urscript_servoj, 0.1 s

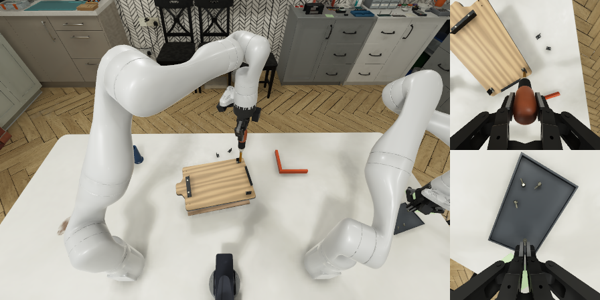R joints -27 60 68 103 -62 64 -110, 251 -757 805, 0 0 -100, 74 67 0, 2. L joints 50 36 8 63 -5 81 -112, 450 -71 1032, 0 -1 -100, 93 -35 0, 34. Camera -84 -1 1581, 63 -1 -77, -1 -100 0
servoj([-0.4783, 1.0396, 1.1847, 1.7954, -1.0848, 1.1243, -1.9241]) # right
rq_move(250) # right
servoj([0.8643, 0.6226, 0.1378, 1.0997, -0.0836, 1.4172, -1.9470]) # left
rq_move(154) # left

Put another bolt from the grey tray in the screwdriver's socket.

rq_move(255) # right
servoj([0.8642, 0.6221, 0.1379, 1.0979, -0.0837, 1.4194, -1.9469]) # left
rq_move(254) # left
